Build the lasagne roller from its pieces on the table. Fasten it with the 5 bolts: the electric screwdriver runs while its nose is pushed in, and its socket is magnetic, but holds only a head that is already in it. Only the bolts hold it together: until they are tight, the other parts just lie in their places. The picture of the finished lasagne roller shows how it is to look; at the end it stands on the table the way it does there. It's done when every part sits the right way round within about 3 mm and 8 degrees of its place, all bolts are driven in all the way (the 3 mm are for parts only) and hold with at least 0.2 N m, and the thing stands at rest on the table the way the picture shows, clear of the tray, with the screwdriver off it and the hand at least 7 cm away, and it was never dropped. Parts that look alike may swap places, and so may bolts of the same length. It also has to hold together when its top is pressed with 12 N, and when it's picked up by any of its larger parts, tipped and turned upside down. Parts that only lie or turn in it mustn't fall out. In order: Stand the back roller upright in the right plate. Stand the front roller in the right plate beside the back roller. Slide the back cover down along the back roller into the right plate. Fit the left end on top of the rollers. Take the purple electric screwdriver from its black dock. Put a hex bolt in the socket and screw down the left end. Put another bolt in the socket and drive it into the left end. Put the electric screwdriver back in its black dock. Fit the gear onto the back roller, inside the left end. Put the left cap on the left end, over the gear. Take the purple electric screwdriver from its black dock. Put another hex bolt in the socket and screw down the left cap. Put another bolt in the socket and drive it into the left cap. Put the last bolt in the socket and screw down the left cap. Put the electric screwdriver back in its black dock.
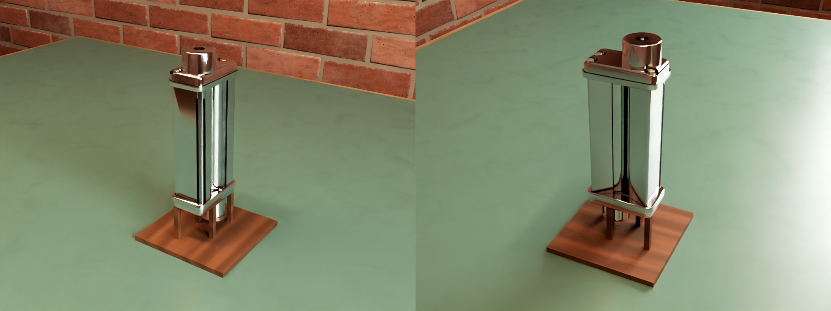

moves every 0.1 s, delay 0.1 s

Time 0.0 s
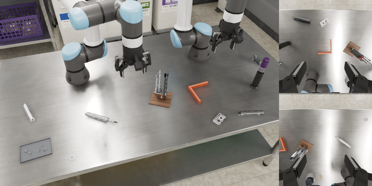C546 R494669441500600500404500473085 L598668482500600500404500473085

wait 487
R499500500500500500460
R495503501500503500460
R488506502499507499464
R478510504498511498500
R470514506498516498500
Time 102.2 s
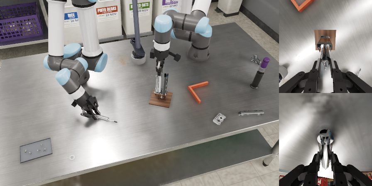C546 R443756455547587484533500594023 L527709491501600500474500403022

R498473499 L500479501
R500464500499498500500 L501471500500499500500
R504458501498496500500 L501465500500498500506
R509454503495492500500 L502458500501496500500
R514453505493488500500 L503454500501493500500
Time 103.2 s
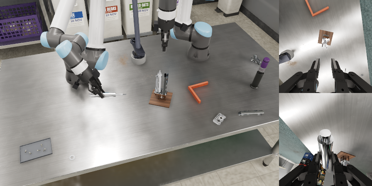C546 R455716460553583481495526596023 L530667491500600499495499400028

R530463512482475501500 L506451498501488499500
R531465512481475501500 L506458498501489500500
R532466511480475501500 L505469498501491500500
R531469512480476501500 L503484498501494500500
R531471512480476501500 L502496498501496500500
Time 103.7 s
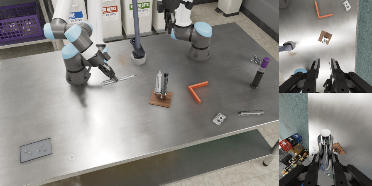C546 R472697466560577478453555569023 L533645490500600500514500401028

R530473512479477500500 L501503499
R530474512478478501500 L501506500
R531475512478478501500 L500505500
R531477512478478501500
R530478513477478501500 L500500500
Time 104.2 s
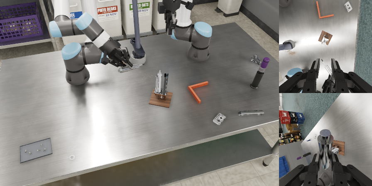C546 R489684473567571476432571518023 L534647490500600501517500401028

R530480513477479502500
R530482512477480502500
R530483512477480502500
R530485512476481502500
R530487511476482502500
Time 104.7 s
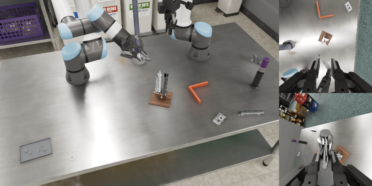C546 R506674480573564474432562460023 L534647490500600500517500401028

R530489511475481502500
R530491512475482503500
R530495513475483503500
R529499512475483502500
R527503511477484502500
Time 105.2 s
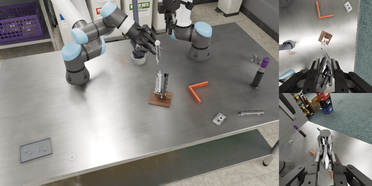C546 R523670486578556472451528418023 L534647490500600500517500401028

R523506509480487502500
R516508507485491502500
R510507505491494501500
R505504502495497500500
hold
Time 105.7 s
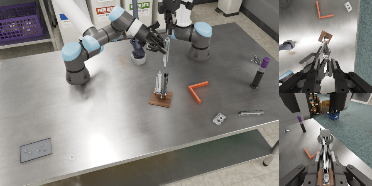C546 R532674490581551472467500406023 L534647490500600500517500401028

hold
hold
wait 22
L500502500
L500504500
L500508500
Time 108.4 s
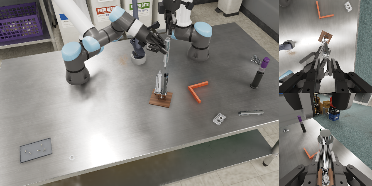C546 R532674490582550472467500406023 L534647490500600500517500401028

L501511501499499501500
L501513501
L500513500
L500511500
L500507500
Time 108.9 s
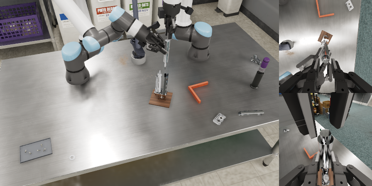C546 R532674490582550472467500406023 L534653490499600500518500402028

L500504500
L499502500
hold
hold
L500500500500500500472
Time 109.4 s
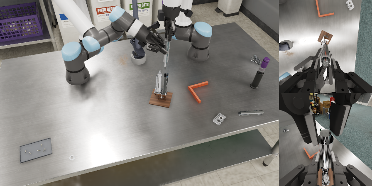C546 R532674490582550471467500406023 L534655490499600500518500402028

hold
hold
hold
hold
hold
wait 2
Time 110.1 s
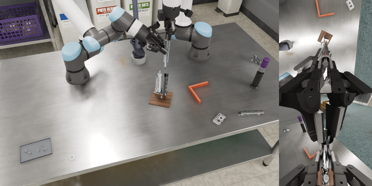C546 R532674490582550471467500406023 L534655490499600499518500402014

hold
R500500500500500500517
hold
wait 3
R500500500
hold
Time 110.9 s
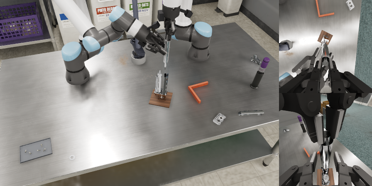C546 R532674490582550471467500406040 L534656490499600500518500402014

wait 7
R499500500 L500499500500502500500
R497498501 L500499500500505500500
R494496502 L500498500500509500500
R488492504 L500498500500514500500
R481488507 L500499500500519499500
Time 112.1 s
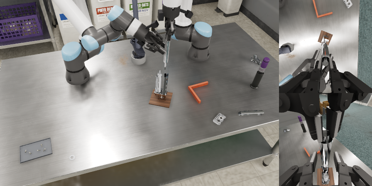C546 R530673491582550472467500406040 L534655490499600500507500400014

R474485508 L500499500500524499500
R469485507501500502500 L499500500500525500500
R465488502502500506500 L499503499500522500500
R462494496504500512500 L500509499500518499500
R460502489506500517500 L500515500500511499500
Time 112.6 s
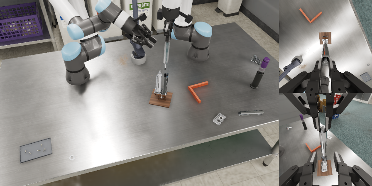C546 R514666493579555473467500406040 L534657490500600500466500406014

R457507483507500521500 L500519501500506500500
R455511479508501524500 L500521501
R453512477509501526500 L500522500
R453513477509500527500 L500520500
R453513477509500527500 L500516500
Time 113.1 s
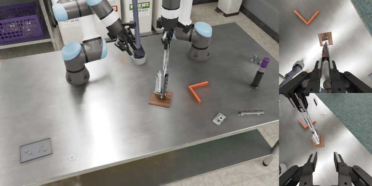C546 R490671484551584482467500406040 L533669490500600500458500409014

R454513477509500527500 L500510501
R456512477509500526500 L500505500
R461511479508500523500 L500502500
R469509483506500519500
R478506488504500514500
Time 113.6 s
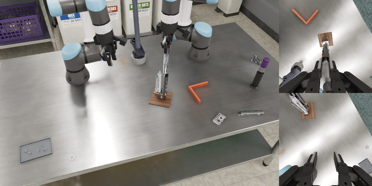C546 R467677473511599497467501406040 L533674490500600500459500409014

R487504492502500509500
R494502495501500505500
hold
hold
L500498500
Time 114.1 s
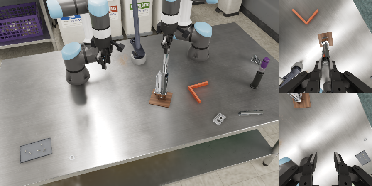C546 R462678470500600501467501406040 L533674490500600500459500409014

hold
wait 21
L501500500
L501501500
L500503500
L500504500
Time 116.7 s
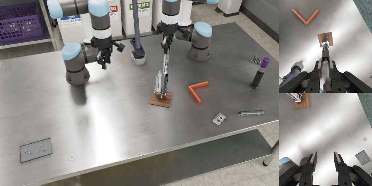C546 R462678470500600500467500406040 L534674490500600500459500409014

L501504500500500501500
L501503500
hold
hold
hold
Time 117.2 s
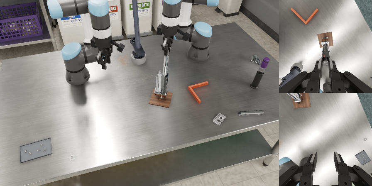C546 R462678470500600500467500406040 L534677490499600500459500409014

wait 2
L500499500
L500501499
L500503499
L500504500
L500504500
L500504500
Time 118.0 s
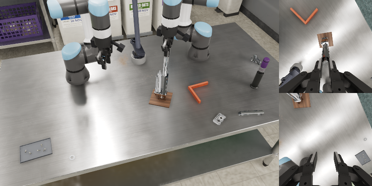C546 R462678470500600500467500406040 L534678490499600500459500409014

L500505500
L500505500
L500504500
L500504500
L500504500
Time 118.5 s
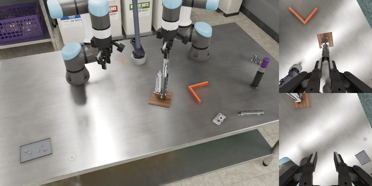C546 R462678470500600500467500406040 L534681490499600500459500409014

L500504500
L500504500
L500505500
L500504500
L500504500
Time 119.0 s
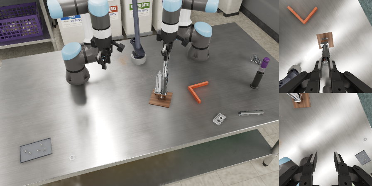C546 R462678470500600500467500406040 L534684490499600500459500409014

L500504500
L500504500
L500504500
L500504500
L500504500
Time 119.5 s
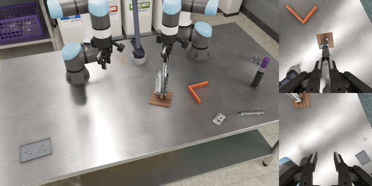C546 R462678470500600500467500406040 L534687489499600500459500409014

L500504500
L500504501
L500504501
L500504500
L500504499
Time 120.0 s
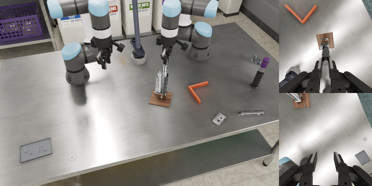C546 R462678470500600500467500406040 L534691490499600500459500409014

L500504500
L500504500
L500504500
L500504500
L500503500
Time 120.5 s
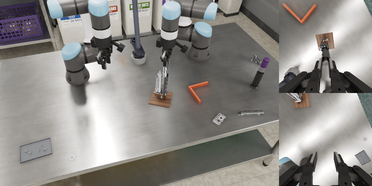C546 R462678470500600500467500406040 L534694490499600500459500409014

L500501500
hold
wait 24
L500499500
L499501500
L498502500
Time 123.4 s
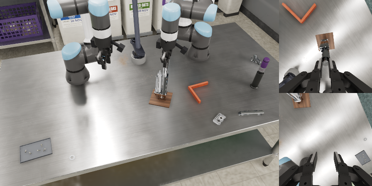C546 R462678470500600500467500406040 L534695490499600500459500409014

L498503500
L499504500
L500504500
L500504500
L500504500
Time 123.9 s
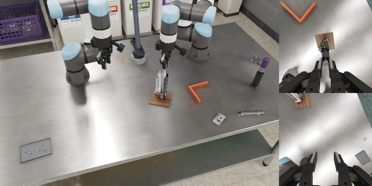C546 R462678470500600500467500406040 L533698490499600500459500409014

L500504500
L500504500
L500504500
L500504500
L500504500
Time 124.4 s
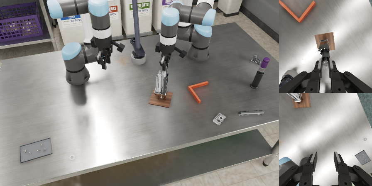C546 R462678470500600500467500406040 L533701490499600500459500409014

L500504500
L500504500
L501504500
L501504500
L501504500
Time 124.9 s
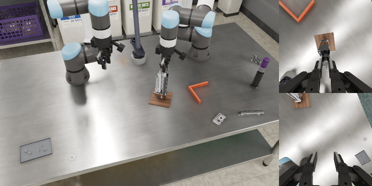C546 R462678470500600500467500406040 L533704490499600500459500409014

L500504500
L500504500
L500504500
L500504500
L500503500
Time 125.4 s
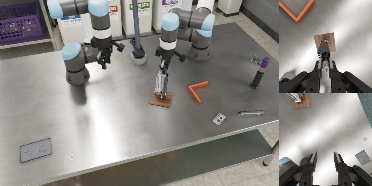C546 R462678470500600500467500406040 L534707489499600500459500409014

L500504500
L500504500
L500504500
L500504500
L500504500
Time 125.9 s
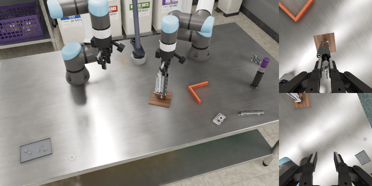C546 R462678470500600500467500406040 L534710489499600500459500409014

L500503500
hold
L500500500
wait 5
L500500500500500500514
L500500500500500500508
hold
hold
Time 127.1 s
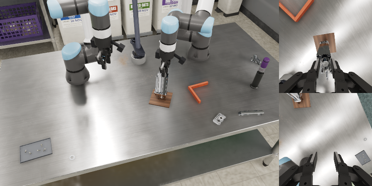C546 R462678470500600500467500406040 L533710489499600500459500409022

hold
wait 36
L500499500
L500496500
L501490500
L501484500
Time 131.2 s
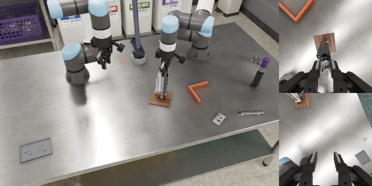C546 R462678470500600500467500406040 L534709489499600500459500409023

L502479500
L504475499500499500500
L511478497501498501510
L520487495502498502500
L529499492503497502500
